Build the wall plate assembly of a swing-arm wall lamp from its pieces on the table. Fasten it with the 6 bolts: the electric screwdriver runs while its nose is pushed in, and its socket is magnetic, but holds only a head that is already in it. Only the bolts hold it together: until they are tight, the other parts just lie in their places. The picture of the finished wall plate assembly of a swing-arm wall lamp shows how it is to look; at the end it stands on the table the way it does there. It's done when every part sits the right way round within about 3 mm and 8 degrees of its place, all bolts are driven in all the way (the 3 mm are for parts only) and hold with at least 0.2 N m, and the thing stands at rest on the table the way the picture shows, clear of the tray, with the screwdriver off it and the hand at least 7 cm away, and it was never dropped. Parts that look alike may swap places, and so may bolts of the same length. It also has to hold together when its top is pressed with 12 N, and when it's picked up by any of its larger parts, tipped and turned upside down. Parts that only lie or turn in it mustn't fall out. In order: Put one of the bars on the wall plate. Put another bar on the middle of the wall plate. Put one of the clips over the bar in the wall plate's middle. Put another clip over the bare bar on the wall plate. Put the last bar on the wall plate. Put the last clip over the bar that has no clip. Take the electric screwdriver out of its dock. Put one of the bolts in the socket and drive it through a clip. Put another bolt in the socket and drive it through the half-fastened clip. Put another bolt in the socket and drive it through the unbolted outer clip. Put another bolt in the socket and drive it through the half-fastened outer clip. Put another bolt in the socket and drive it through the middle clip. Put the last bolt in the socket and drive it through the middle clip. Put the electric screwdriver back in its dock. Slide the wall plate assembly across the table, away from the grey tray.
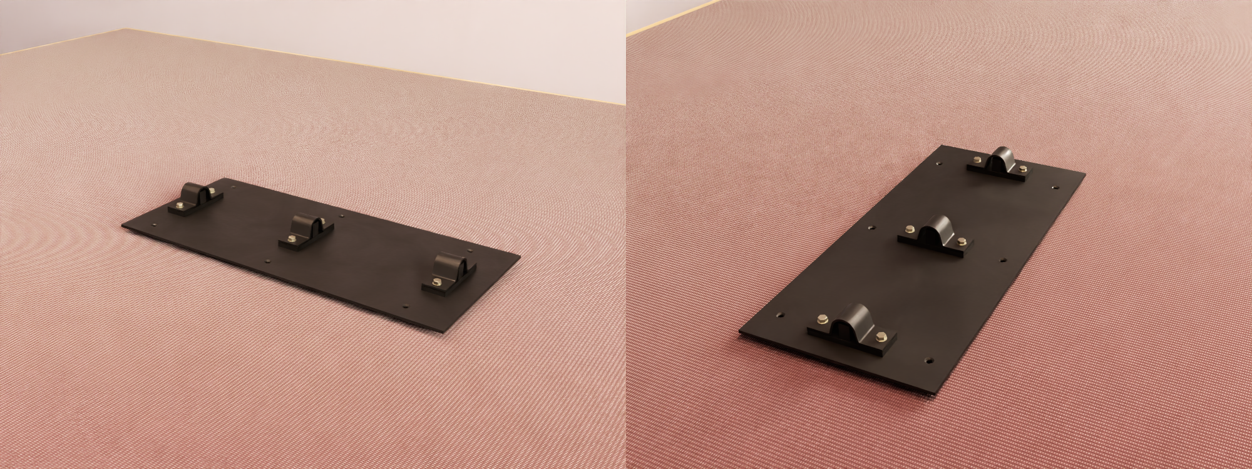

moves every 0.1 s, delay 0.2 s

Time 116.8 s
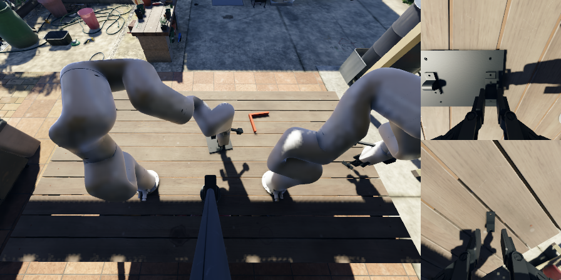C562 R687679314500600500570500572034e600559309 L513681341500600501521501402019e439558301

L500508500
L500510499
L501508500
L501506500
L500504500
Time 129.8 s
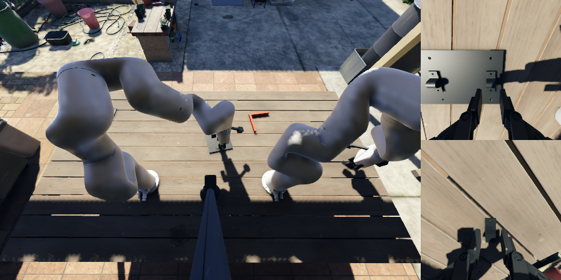C562 R687690313500600500570500572034e606563316 L513676341500600500522500402030e436557300

R501501500 L500496500
hold
hold
hold
hold
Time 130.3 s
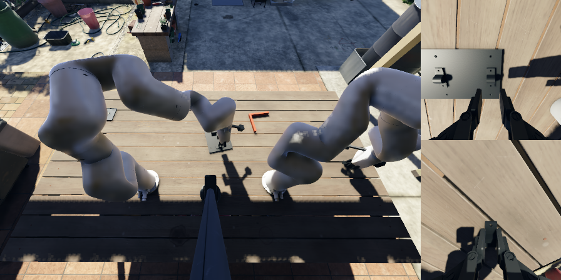C562 R687691313500600500570500572017e607563317 L513674341500600500521500402030e435556299

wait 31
L500500500500500500504
L499500500
R500498500 L498499500500499500500
R500494500 L494499504500496500500
R500488500 L489500508500493500500
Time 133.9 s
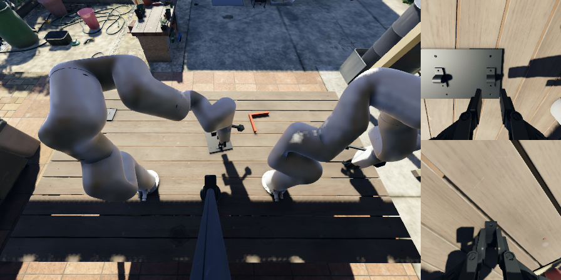C562 R687690313500600500570500572017e607563317 L513674341500600500522500402034e434556299

R498481501 L481500513500490500500
R496476502500499500500 L476500515500487500500
R490476505500498500500 L472499519500484500500
R481480510500497500500 L470499518500483500500
R470489517499496500500 L470498519500482500500
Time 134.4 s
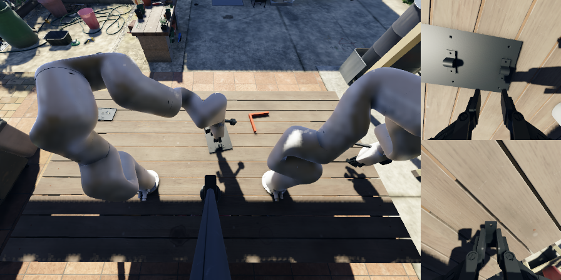C562 R685680315500600500569500573017e599558307 L502674348500600500542500409034e429555298

R462496524499495501500 L469499518500483500500
R455499528500493501500 L469499518500482500500
R455498528500493500500 L470499518500482500500
R456497527500493500500 L471499518500483500500
R455497528500493501500 L470498519500483500500
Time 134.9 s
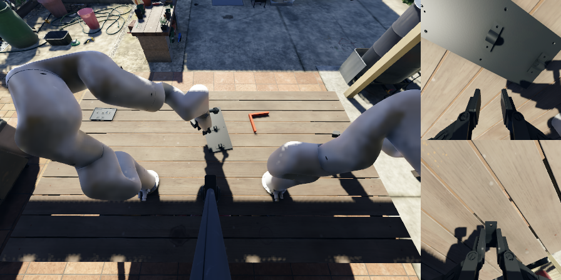C562 R664677327500600499561500579017e592555282 L486673358501600500570500429034e422554297

R454499527500493501500 L470498519500483501500
R455500527500493501500 L470498519500483501500
R453500529501493500500 L468499520500482500500
R456500527501493500500 L470499519500483500500
R454500527500493501500 L470499519500482500500
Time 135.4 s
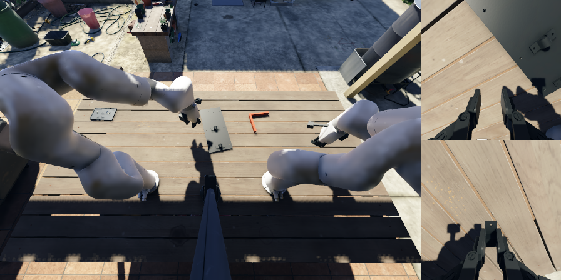C562 R639676343500600500550500587017e588556272 L469672369501600500590500456034e418554296

R455498527500493501500 L470499519500483500500
R454498527500493500500 L469499519500483500500
R455498526500493500500 L471498519500483501500
R454499525500493501500 L471497520500482501500
R454500524501493501500 L470498519500483500500
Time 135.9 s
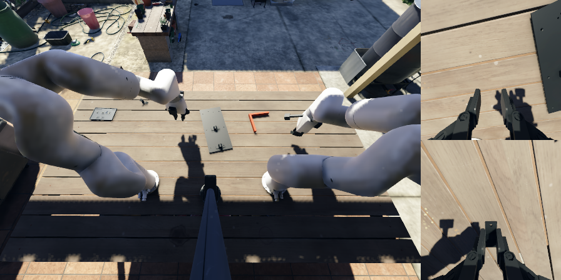C562 R614676357501600499537500593017e589556274 L452671379500600500599500488034e417554297

R452501523500493501500 L468499519500482500500
R451500522500492501500 L469499519500482500500
R452499520500492500500 L471499518500483500500
R449498520501492500500 L471499520501483500500
R450497519501493501500 L471499519500483501500
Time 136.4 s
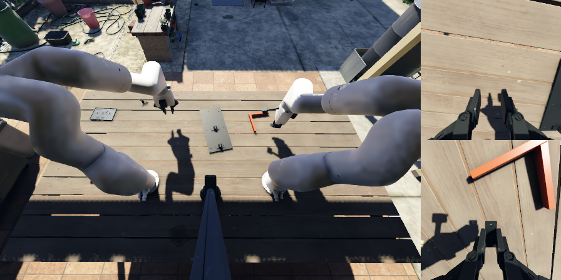C562 R584676371501600499522501598017e588554284 L433670391501600500597499525034e418554301

R451498518500493501500 L470499520500483501500
R450499519500492500500 L468499521500482500500
R450500519500492500500 L470499520500482500500
R450500518500493500500 L470499519500483500500
R448499519500493501500 L469500519500483500500e509506517
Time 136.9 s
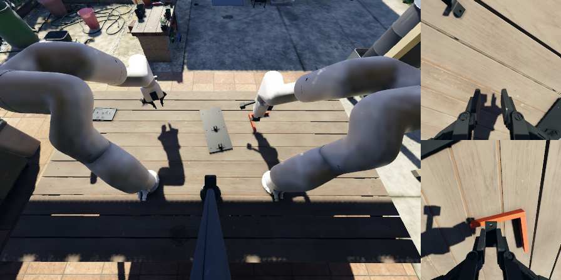C562 R560675380501600499510500600017e581554297 L419670400500600500585500552034e420556309

R448498520500492500500 L469500519501482500500
R451498520501492500500 L471499520501483501500
R451498519501492501500 L469499519500483501500
R452499520500493501500 L471499519500483500500
R449499519500493500500 L469498519500482500500
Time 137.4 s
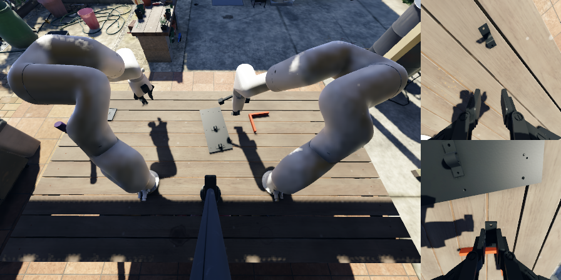C562 R532674391500600500495500600017e570557310 L402670411500600500563500577034e424560319

R450499517500493500500 L470498519500483500500
R453501517501493500500e475515519 L471499519500484500500
R460504515501494500500 L472502518500484500500
R469510512500495500500 L476507516500486500500
R480515510500497500500 L481512511500490500500
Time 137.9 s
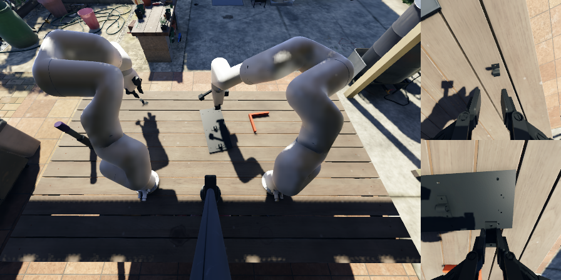C562 R506675400501600500482501598017e558565322 L385669422500600500535500594034e424567332

R490518505 L489513508501494500500
R496517502501499501500 L493513504501497501500
R499511501 L497510501
R501506500 L500507500500499500500
hold
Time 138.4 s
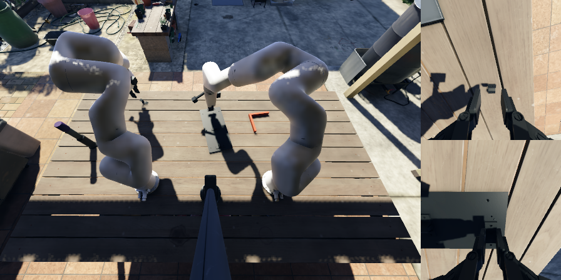C562 R500683403500600500478500598017e553571327 L379676425500600500524500597034e424572338

hold
hold
hold
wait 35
R499502500
R499505501
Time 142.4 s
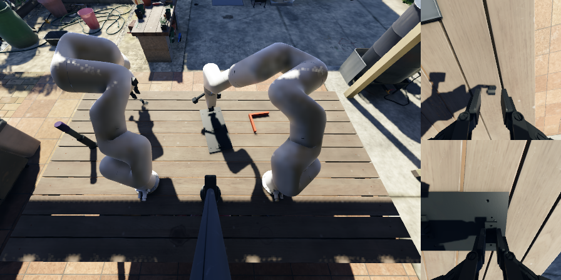C562 R500684403500600500479500598017e553571327 L379676425500600500523500597034e424572339

R499508500
R499509500
R500508500
R500506500
R500505500
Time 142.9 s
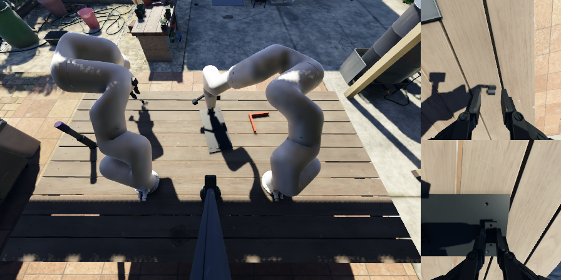C562 R499688403500600500479500598017e552572329 L379676425500600500523500597034e424572339

hold
R500501499
R500501499
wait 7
R500501499500500500515
R500501499500500500513
hold
hold
hold
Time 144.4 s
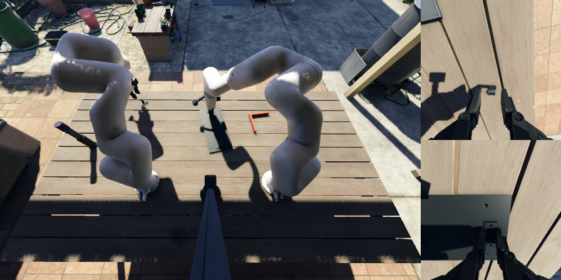C562 R499689403500600500479500598017e552573329 L379676425500600500523500597034e424572339

hold
R500501500
hold
hold
hold
hold
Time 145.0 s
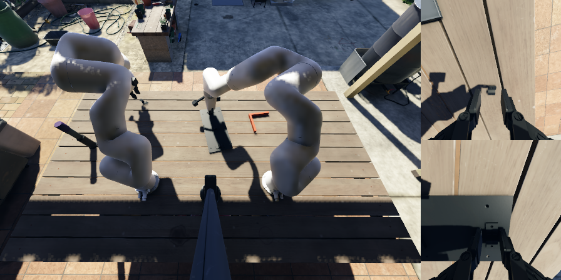C562 R499689403500600500479500598030e551573329 L379676425500600500523500597034e424572339

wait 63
R500499500 L500501500
R500498500 L500503501
R500493500 L501508501500501500500
R500488500 L502514501
R499483501 L502518500
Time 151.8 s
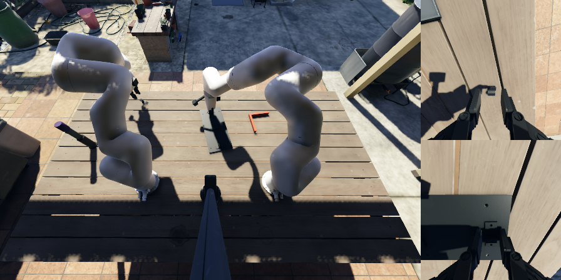C562 R499688403500600500479500598030e552572329 L379678426500600501524500597034e424572339

R499482500 L501517500
R500482500 L499513501
R501484500 L500512500500500500466
R500487501 L502509500
R500493501 L501504500
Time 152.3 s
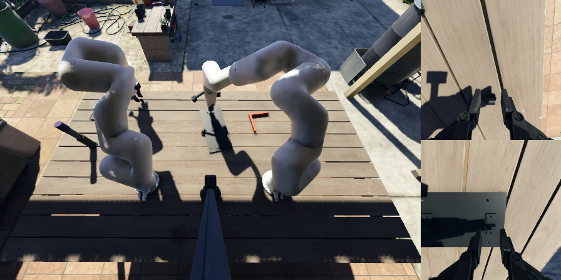C562 R499678403500600500479500598030e554569326 L380686426500600500524500597034e424576343

R500497500
hold
hold
hold
hold
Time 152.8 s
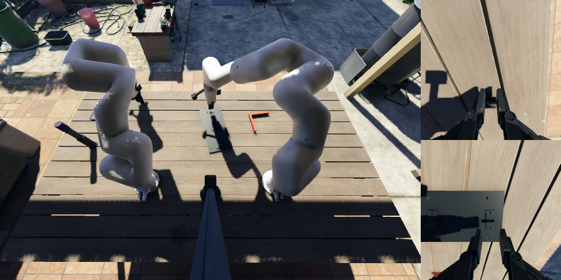C562 R499676403500600500479500598030e555568325 L380687426500600500524500597019e424576343

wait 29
R500500500500500500504
R500499500499501501500
R500498500 L500498500
R502494501497501503500 L499493500
R502489500494502506500 L499486500
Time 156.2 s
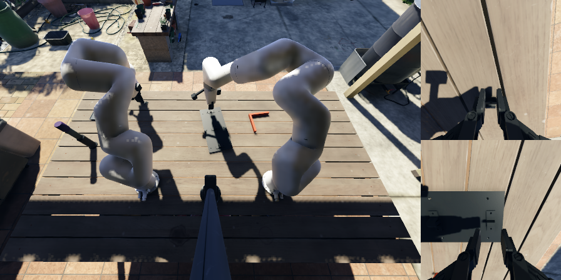C562 R499676403499600499480500598034e555568325 L380687426500600500524500597018e424576343

R505483502491503509500 L502480500500501499500
R504479501487504512500 L506476499501502498500
R505475502485505514500 L512476496502505496500
R505473502484505514500 L517477494503509493500
R504473502484504514500 L527481491505514489500
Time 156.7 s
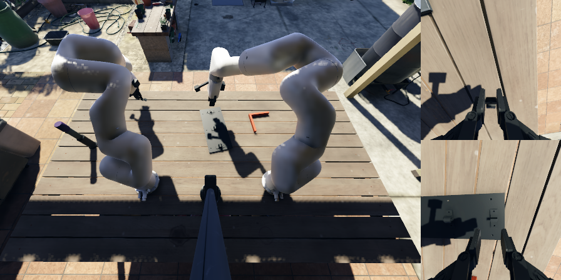C562 R501666404480596482485515598034e561568328 L383676425503600502528497596018e423570337

R504473502483504514500 L534484489508517486500
R505472503483504514500 L538486486511519484500
R505472503483504514500 L539488485512519484500
R506473503482503513500 L539487484513519485500
R507472503481503513500 L541485483514519485500
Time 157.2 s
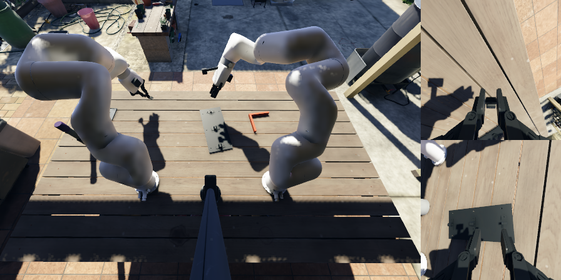C562 R504651405455579458485540591034e568571335 L401668418530595513553472580018e418561323

R505472502482503513500 L540485485516518486500
R506474503482503512500 L541487486517517486500
R503478501483502511500 L542487485519517486500
R500484498486501509500e504514513 L540487485520516487500
R494491494490501507500 L539487485521515487500
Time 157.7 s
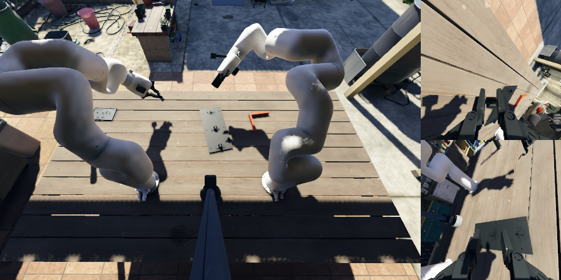C562 R506636406437548439478564574034e574580346 L426659409562575526564434540018e415556310

R491499492494501504500 L539486485521514488500
R489505489497500502500 L539485485522512488500
R488507487 L541485486523511488500
R487508486 L541486485524510489500
R487509486 L541485484525509489500
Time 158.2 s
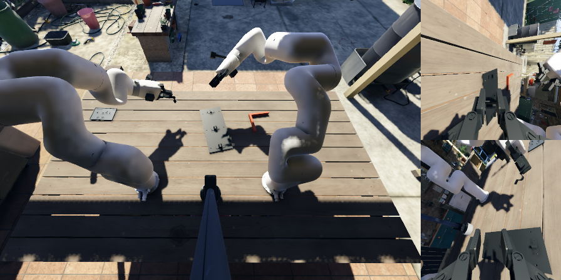C562 R502636402434541437475567569034e573580346 L446652402580549533553415498018e415555302

R489507489 L540485484526508489500
R492506492 L540486484526506489500
R495503495 L538486486525504490500
L537487486524503491500
L531489488520502492500
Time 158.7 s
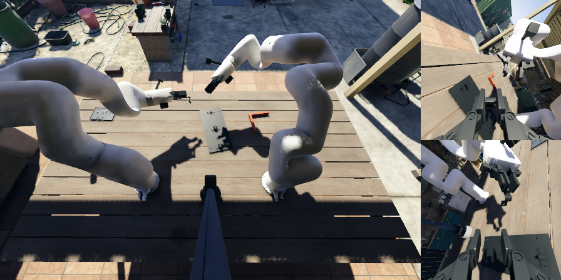C562 R496639396434541436475568569034e572577343 L468644394591515538534420451018e416554301

R500500500 L522492491515500493500
L514495494510500496500
L506498497505500498500
L502499499
L502500499
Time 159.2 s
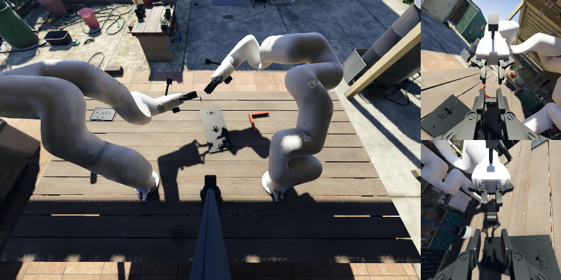C562 R496639396434541437475568569034e572577343 L479640389592496538526432431018e418555304

hold
L500500500
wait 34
R499501500
R498501499
R496503496
